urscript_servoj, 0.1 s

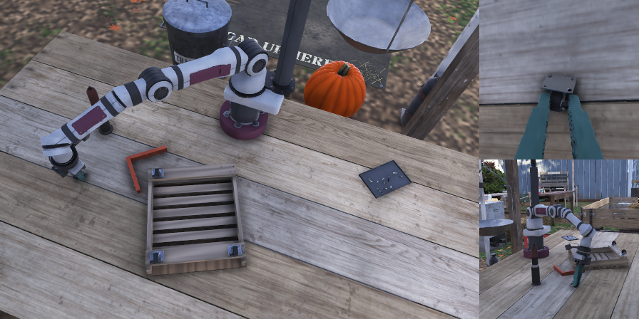R joints 37 78 33 -41 85 -44, 413 -395 21, -18 -21 -96, 19 95 -24, 19. Camera 806 200 986, -54 -13 -83, -33 94 7
servoj([0.6463, 1.3543, 0.5741, -0.7192, 1.4797, -0.7683])
rq_move(194)

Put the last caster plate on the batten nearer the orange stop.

servoj([0.6452, 1.3337, 0.5931, -0.7182, 1.4783, -0.7753])
rq_move(254)
